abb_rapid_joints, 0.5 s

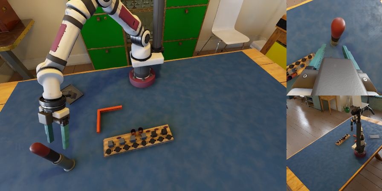R joints 44 37 90 10 29 -36, 425 -373 158, 44 -25 -87, -50 -87 0, 56. Camera 654 -95 614, -63 9 -77, 18 98 -3
MoveAbsJ [44.4,36.9,89.9,10.1,28.7,-35.6], vmax, fine, tool0;
g_MoveTo 56.5;

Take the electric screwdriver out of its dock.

MoveAbsJ [43.2,45.1,77.3,5.4,33.2,-32.1], vmax, fine, tool0;
